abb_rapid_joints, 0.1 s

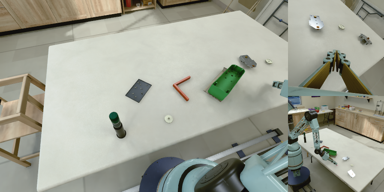R joints 55 42 135 -33 -46 -12, 574 -544 44, 70 -30 -65, -23 -95 19, 1. Torso joints 7. Base. Head 2 57. Camera 50 213 664, 55 2 -84, 4 -100 0
MoveAbsJ [54.7,41.5,135.0,-33.3,-46.0,-11.9], vmax, fine, tool0;
g_MoveTo 0.6;
Set_torso [7.0];
Set_base [0.0,0.0,0.0];
Set_head [2.5,56.6];

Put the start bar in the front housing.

MoveAbsJ [50.8,37.3,130.3,-33.3,-26.6,-18.2], vmax, fine, tool0;
g_MoveTo 0.0;
Set_base [0.1,-0.1,0.0];
